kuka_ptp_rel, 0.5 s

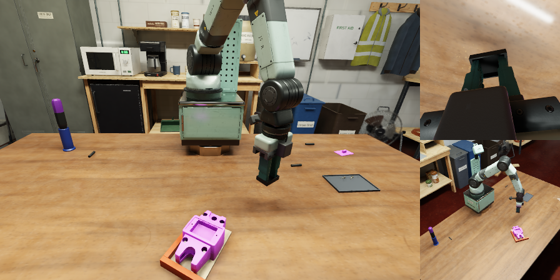R joints -17 44 6 113 -6 25 -6, 398 141 871, -4 2 -100, 55 -83 -4, 26. Camera 877 -56 1187, -91 6 -41, 5 100 3

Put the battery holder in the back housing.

PTP_REL {A1 11.75, A2 3.76, A3 -3.15, A4 -9.75, A5 11.86, A6 7.65, A7 9.41}
GRIP(31.7)
